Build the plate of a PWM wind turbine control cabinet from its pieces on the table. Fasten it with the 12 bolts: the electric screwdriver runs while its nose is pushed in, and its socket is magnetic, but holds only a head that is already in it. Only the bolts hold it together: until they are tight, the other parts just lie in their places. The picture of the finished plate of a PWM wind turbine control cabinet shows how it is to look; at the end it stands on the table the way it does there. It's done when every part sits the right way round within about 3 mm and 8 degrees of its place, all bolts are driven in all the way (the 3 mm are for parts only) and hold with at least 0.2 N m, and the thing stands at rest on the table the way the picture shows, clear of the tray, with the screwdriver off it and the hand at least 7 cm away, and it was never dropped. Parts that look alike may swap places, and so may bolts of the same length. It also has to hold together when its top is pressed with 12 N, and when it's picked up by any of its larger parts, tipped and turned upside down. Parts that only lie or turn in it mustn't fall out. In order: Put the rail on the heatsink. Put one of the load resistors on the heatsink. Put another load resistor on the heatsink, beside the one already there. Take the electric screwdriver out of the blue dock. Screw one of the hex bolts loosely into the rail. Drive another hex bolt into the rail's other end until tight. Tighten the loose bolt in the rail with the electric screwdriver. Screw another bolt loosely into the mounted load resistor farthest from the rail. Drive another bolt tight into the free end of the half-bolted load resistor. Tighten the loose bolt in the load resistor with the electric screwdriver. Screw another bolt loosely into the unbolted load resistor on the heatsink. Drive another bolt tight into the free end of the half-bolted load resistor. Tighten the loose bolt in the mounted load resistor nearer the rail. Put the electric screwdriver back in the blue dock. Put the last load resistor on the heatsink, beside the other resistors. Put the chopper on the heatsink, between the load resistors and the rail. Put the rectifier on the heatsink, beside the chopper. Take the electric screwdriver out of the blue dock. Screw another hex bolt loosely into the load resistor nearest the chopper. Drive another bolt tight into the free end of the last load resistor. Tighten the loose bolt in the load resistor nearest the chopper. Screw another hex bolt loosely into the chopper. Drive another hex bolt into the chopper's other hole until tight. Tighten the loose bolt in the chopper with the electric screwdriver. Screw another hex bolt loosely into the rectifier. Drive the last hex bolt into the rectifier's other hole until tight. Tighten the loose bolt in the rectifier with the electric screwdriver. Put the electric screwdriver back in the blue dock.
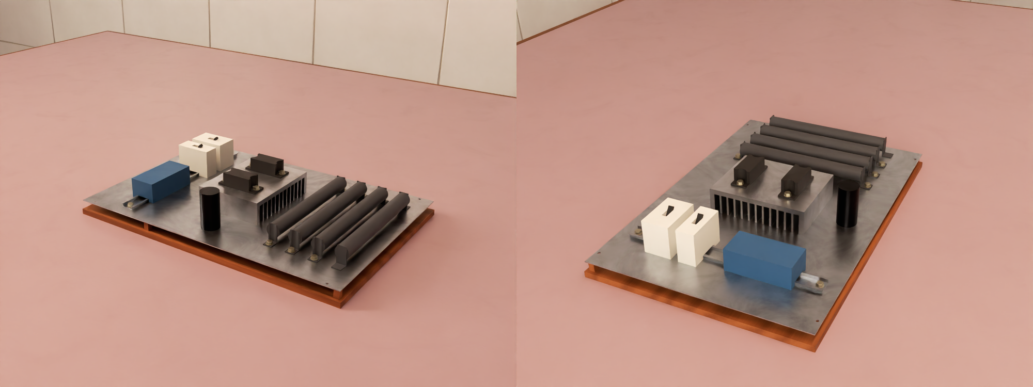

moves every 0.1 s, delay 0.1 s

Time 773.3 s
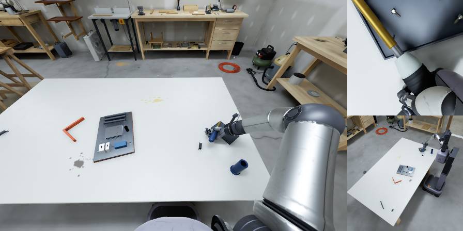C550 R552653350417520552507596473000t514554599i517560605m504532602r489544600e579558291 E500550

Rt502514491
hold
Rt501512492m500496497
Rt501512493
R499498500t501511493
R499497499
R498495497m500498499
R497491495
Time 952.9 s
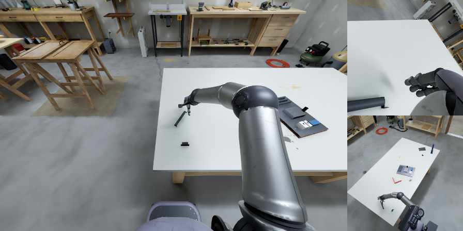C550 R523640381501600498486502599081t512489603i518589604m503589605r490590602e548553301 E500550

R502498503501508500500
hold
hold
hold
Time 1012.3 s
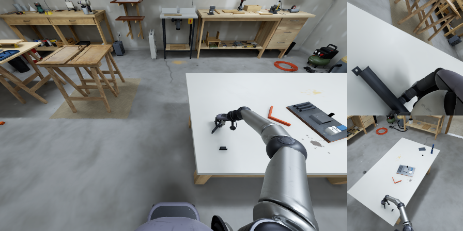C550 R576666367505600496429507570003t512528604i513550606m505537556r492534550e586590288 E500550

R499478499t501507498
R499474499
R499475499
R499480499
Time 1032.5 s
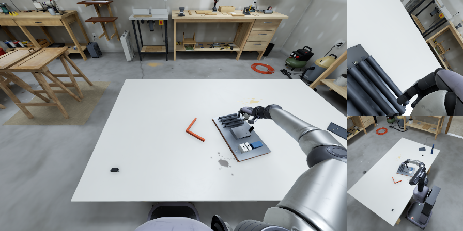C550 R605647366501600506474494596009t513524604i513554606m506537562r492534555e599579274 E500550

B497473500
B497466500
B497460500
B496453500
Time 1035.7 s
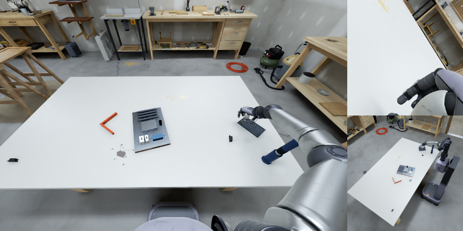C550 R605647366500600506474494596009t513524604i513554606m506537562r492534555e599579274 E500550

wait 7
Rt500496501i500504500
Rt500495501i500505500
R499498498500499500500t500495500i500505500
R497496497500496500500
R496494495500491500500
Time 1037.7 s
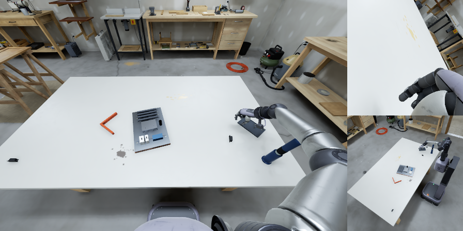C550 R600645359499600504439496579017t513519604i513560606m506537562r492534555e600580273 E500550

R486498482499475499500
R486498482499475499500
R486499482499475499500
R486501483499475499500
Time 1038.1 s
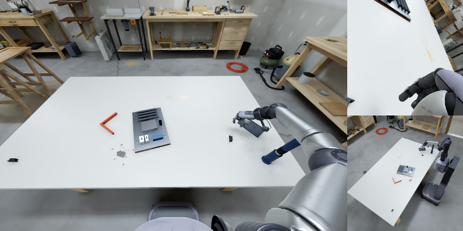C550 R596645353500600503419498559017t513519604i513560606m506537562r492534555e600580273 E500550

R488506484499475499500
R489512487499476499500
R492517490499480499500
R494520494499484500500
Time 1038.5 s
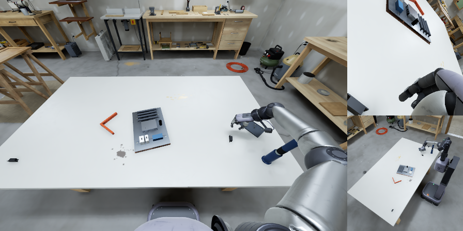C550 R592647349500600502406499535017t513519604i513560606m506537562r492534555e599581275 E500550

R497516496499490500500
R498510498
hold
R499501499
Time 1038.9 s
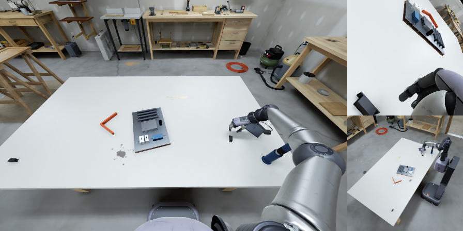C550 R591653347500600501402500521017t513519604i513560606m506537562r492534555e596584279 E500550

hold
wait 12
Rt500504499i500499500
Rt502511492i500494501
Rt504518478i501485500
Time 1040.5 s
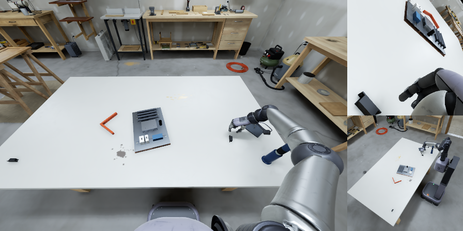C550 R591653347500600501402500521016t513519604i513559606m506537562r492534555e595584279 E500550

Rt504515467i501483499
Ri501488498
Ri501495499
Rt501499494i501496499
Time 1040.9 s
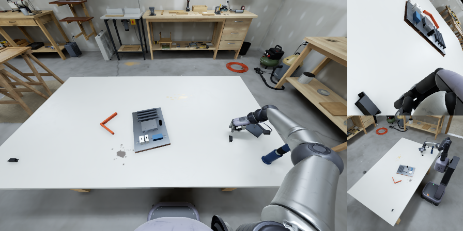C550 R591653347500600501402500521000t517539575i514544606m506537562r492534555e595584279 E500550

Rt500499497i501496499
Ri500498499
Ri500499500
R499501499500502499500t500500499
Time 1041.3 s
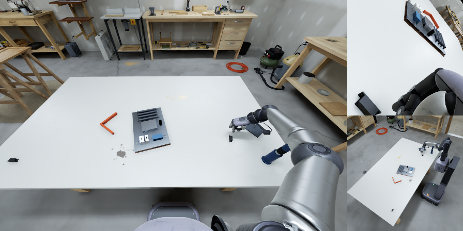C550 R591653347500600501402500521000t517537568i515539604m506537562r492534555e595584279 E500550

R499504497500505499500
R499510494500512499500
R499514491500518500500
R499518489500523500500
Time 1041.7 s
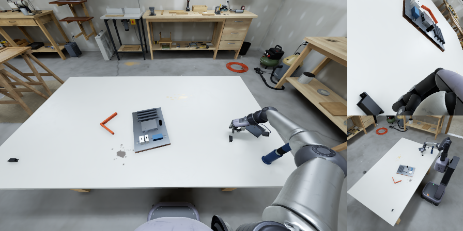C550 R591655346501600501404501528000t517537568i515540605m506537562r492534555e597584277 E500550

R498518489500524500500
R497517491501521500500e512504478
R497515493501515500500
R498510496501509500500
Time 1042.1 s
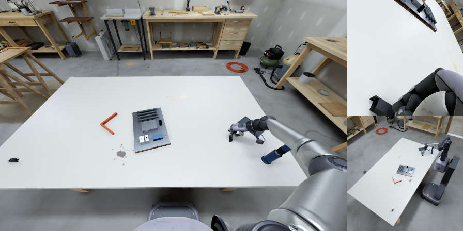C550 R590662343501600501414501551000t517537568i515540605m506537562r492534555e601585270 E500550

R498506498
R497502499
R496502500
R494503500
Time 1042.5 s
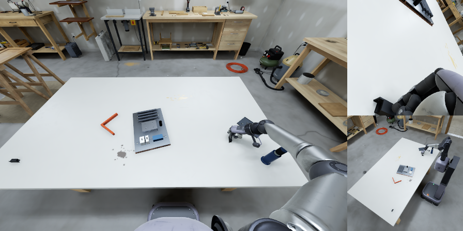C550 R590665343501600502417500556000t517537568i515539604m506537562r492534555e603587268 E500550

R492503501
R490504501i499503501
R490505501
R491506501i499504501
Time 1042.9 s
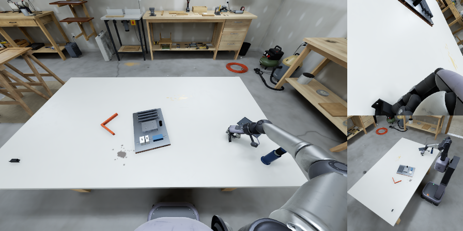C550 R588665344501600502417500556000t517537568i515538604m506537562r492534555e602587268 E500550

R492506502
R492506502
R492504502i499504501
R490500502i500500501
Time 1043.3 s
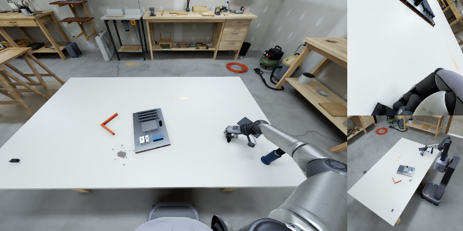C550 R585667344501600501417500555000t517537568i514542605m506537562r492534555e602587269 E500550

R489494501i500499500
R489487501i501496499
R492483501i500497499
R494484501
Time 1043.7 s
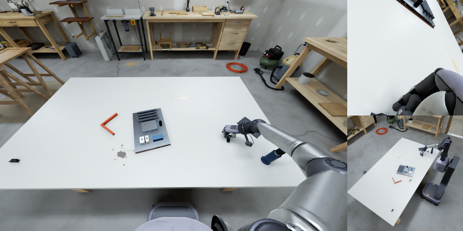C550 R582665345501600501417500555000t517537568i515540605m506537562r492534555e601587269 E500550

R496487501
R498492500i500501500
R500495500499499500500
R502496500499496500500
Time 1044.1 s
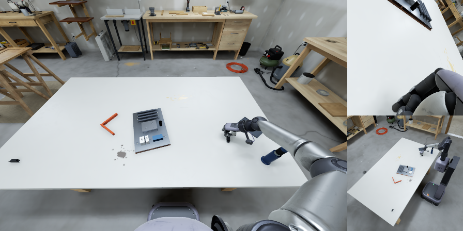C550 R581662345501600501417500555000t517537567i515539604m506537562r492534555e602585269 E500550

R505494501500493500500
R509491502500488500500i500501500
R512489503500484500500
R514487504500481500500i500501500
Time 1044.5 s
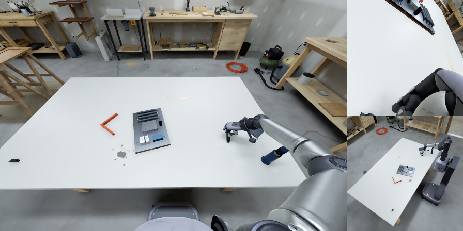C550 R583660345501600501412501548000t517537567i515538604m506537562r492534555e601585270 E500550

R513487505500480500500i500501500
R511488505500483500500i499503501
R509490504500487500500
R505494502500491500500
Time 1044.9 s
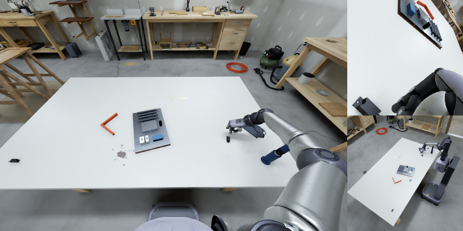C550 R587656347501600501404500529000t517537567i515538604m506537562r492534555e598585275 E500550

hold
hold
hold
hold
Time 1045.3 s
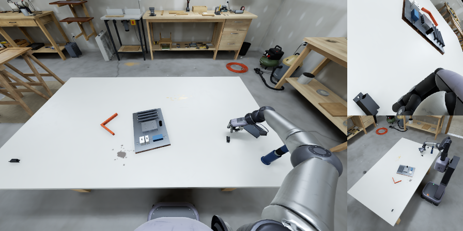C550 R589655347500600501403500523000t518537567i515539604m506537562r492534555e596586278 E500550

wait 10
Rt500500505i499507502
Rt499494523i498522504
Rt496475536i497533503
Rt496460531i499539499
Rt496458515
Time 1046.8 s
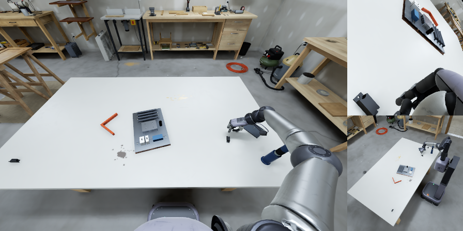C550 R589655347501600501403500524002t516532589i513558608m506537562r492534555e596586278 E500550

Rt499474502
Rt500488498i501509497
Rt500495498
Rt500497499
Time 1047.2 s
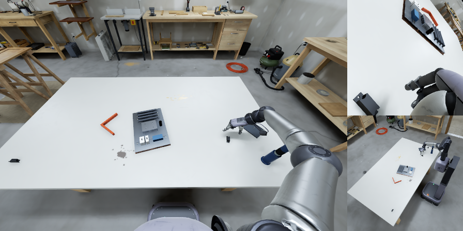C550 R589655347501600501403500524055t513493604i513584605m506537562r492534555e596586278 E500550

Rt500511501i500492500
R499500498t500517501i500489500
R498504496
R497509492500501500500t500512500i500490499
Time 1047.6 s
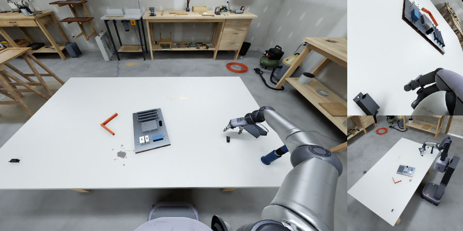C550 R589655347501600501403500524046t513499604i513578606m506537562r492534555e596586278 E500550

R496515489500502500500t499513500i499488500
R496518488t499512500i499487500
R497519489t500503500i500498500
R497517493501501500500t501507499i501494499m500500498r500500498
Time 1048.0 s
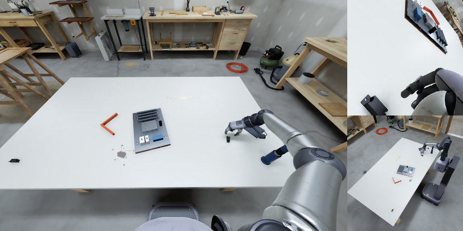C550 R588659345500600501403500525023t512515605i512564605m506537562r492534555e597587276 E500550

R497515496t501508499i501493499m500500497
R497513498r500500497
R498511499t500507499i500494499m500500497
R499510499t500505499i500495499m500500497r500500498
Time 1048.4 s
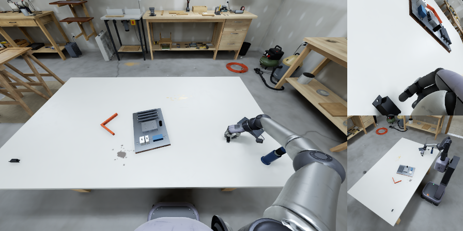C550 R587665343500600501403500526012t513523604i513557604m506537560r492534553e597589275 E500550

R499508499t499495501i499504501m500500502r500500503
Rm500500502
R499502500t499493501
Rm500500502
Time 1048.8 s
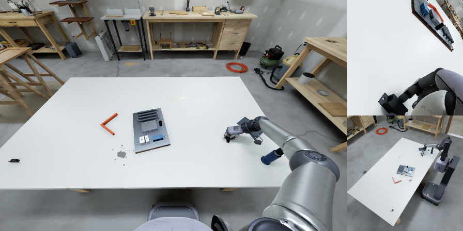C550 R587668343500600501403500526013t513522604i513558605m506537560r492534554e597590276 E500550

hold
hold
Rt500505500i500496500m499500501
Ri500495500
Ri500495500
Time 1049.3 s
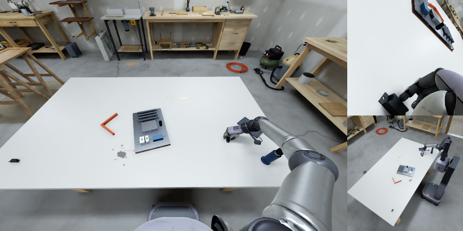C550 R587668343500600501403500526016t512519604i512560605m506536562r492534555e596590276 E500550

Rt500504500i500495500m500500501
Rt500503500i500495500
Rt500503500i500495500
Rt501504500i501494500
